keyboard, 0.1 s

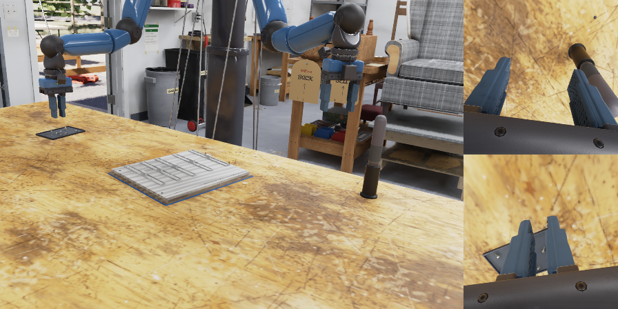R -575 377 1467, 1 100 -1, -71 0 -70, 17. L 293 238 1148, -1 100 0, 97 0 23, 66. Base. Camera 1244, 2 32 95, 100 -5 0

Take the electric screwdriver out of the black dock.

L> d21 r5 s3 q5
